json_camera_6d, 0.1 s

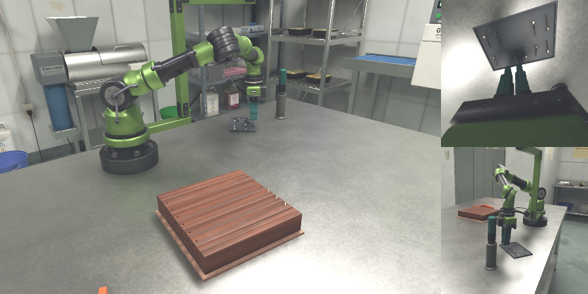R 126 -118 1199, 4 91 40, 11 -41 91, 11. Camera 432, -2 -91 -41
{"arm": {"position": [0.126, -0.118, 1.199], "rotation": [-0.993, -0.008, 0.121, 0.114, -0.406, 0.907], "gripper": 0.011}}

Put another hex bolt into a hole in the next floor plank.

{"arm": {"position": [0.127, -0.126, 1.223], "rotation": [-1.000, 0.025, -0.007, -0.017, -0.410, 0.912], "gripper": 0.011}}
